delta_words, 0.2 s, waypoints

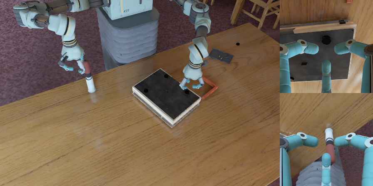R -288 742 756, 0 100 0, -68 0 74, 34, tips 0 -25 132, 21 12 132, -21 12 132. L 269 882 778, 0 100 0, 92 0 -39, 34, tips 0 25 132, 22 -12 133, -21 -12 133. Base. Camera 1002, 1 77 64, 100 -1 0

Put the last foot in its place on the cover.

R right 0 tipaway 0 close 1t500500500i499499500m500500500 L right 30 away 40 ccw 1 close 1t500500500i500500500m500500499 B500499500
